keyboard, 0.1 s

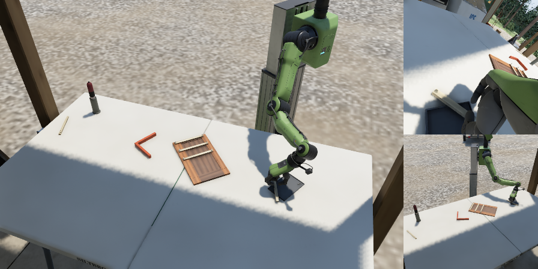R 324 1167 1013, -1 100 0, -100 -1 0, 7, tips 17 31 107, 18 63 108, 7 43 74, -10 40 66. Base. Camera 1197, -1 65 76, 100 1 0

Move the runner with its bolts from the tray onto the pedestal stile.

> a1 w1 x1
